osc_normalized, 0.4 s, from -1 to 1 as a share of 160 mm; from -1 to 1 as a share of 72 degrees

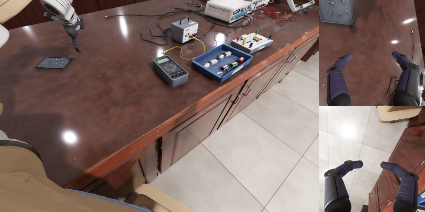R 414 -366 129, 0 0 -100, 17 99 0, 39, tips 0 -28 130, 0 27 131. L 529 669 118, 43 48 -76, 75 28 60, 99, tips 0 58 146, 0 -57 147. Base. Head 28 50. Camera 114 37 422, 56 30 -77, 47 -88 0

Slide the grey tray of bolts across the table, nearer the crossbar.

[-0.002, 0.002, 0.001, 0.000, 0.000, 0.000, 0.39, 0.000, 0.000, 0.000, 0.000, 0.000, 0.000, -0.195, 0.425, -0.049, 0.210, 0.132, -0.177, -0.14, 0.000, -0.057, 0.001, 0.000, 0.082, -0.041, 0.000, 0.000, 0.000, 0.000, 0.000]
